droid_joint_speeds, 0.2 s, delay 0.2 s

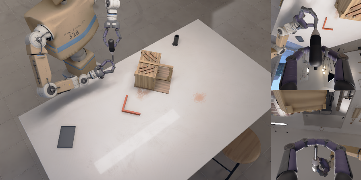R joints 36 37 -99 104 42 14 -48, 366 -13 967, 51 83 22, -85 52 3, 0, tips 0 -6 129, 0 6 130. L joints 118 19 -81 116 -64 6 45, 362 -14 1141, 27 -54 -80, 88 47 -2, 28, tips 0 22 145, 0 -23 146. Torso joints 509. Base. Camera 996 -780 2135, -28 47 -84, 85 52 0

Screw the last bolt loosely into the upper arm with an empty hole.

[0.00, 0.00, 0.00, 0.00, 0.00, 0.00, 0.00, 1.00, 0.000, 0.000, 0.000, 0.000, 0.000, 0.000, -0.04, 0.02, -0.02, 0.04, 0.01, -0.05, 0.00, 0.90, 0.000, 0.000, 0.000, 0.000, 0.000, 0.000, 0.000, 0.000, 0.000, 0.00]
